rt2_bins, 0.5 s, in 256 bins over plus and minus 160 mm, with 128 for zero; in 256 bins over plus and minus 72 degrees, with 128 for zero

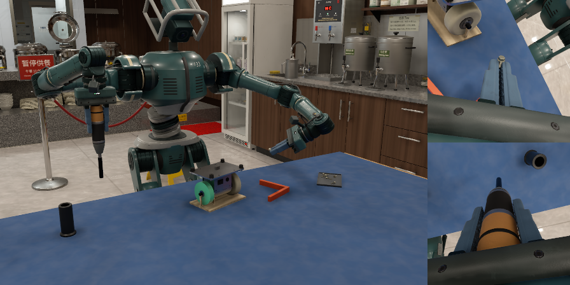R 418 -430 317, 0 -1 -100, -5 -100 1, 37. L 450 209 160, -59 -60 -54, -80 54 26, 3. Base. Camera 1632 -723 590, -84 48 -26, 50 87 -1

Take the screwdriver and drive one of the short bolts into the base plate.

0 128 215 147 128 128 123 183 121 61 136 86 129 116 247 128 128 128
